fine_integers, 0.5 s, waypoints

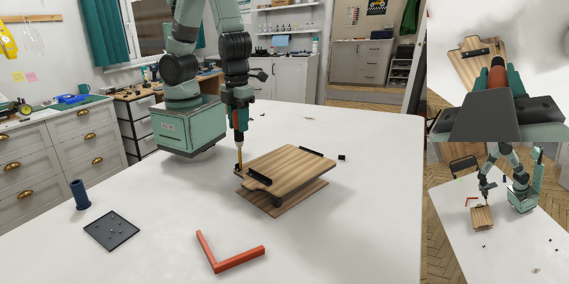R 329 -148 238, 0 1 -100, -95 31 0, 34. Camera 717 -763 517, -57 71 -41, 80 59 -8
32950,-14759,23789,-18430,25360,61,3435

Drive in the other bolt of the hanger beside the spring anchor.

32935,-14767,23866,-18445,25377,75,43
